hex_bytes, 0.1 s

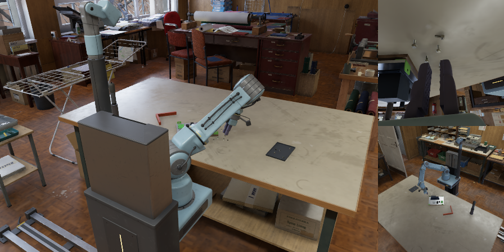R 181 734 1407, -36 93 -7, 28 4 -96, 13. Base. Camera 1543, -1 44 90, 100 2 0

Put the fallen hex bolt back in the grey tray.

8028087FC84583E8D7D1C800800800
